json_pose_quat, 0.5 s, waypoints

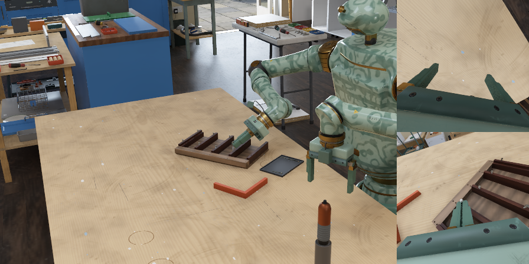R 537 -197 827, 83 -7 -55, -8 -100 0, 2. L 471 329 902, 0 0 -100, -50 86 0, 110. Base. Camera 1199 1435 1598, -28 -88 -38, -94 32 -6
{"right": {"position": [0.537, -0.197, 0.827], "rotation": [0.021, 0.880, -0.036, 0.473], "gripper": 0.002}, "left": {"position": [0.471, 0.329, 0.902], "rotation": [0.000, 0.261, -0.965, -0.002], "gripper": 0.110}, "base": [0.000, 0.000, 0.000]}

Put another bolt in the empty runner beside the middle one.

{"right": {"position": [0.538, -0.196, 0.823], "gripper": 0.000}, "left": {"position": [0.471, 0.330, 0.902], "rotation": [0.000, 0.261, -0.965, -0.001]}}
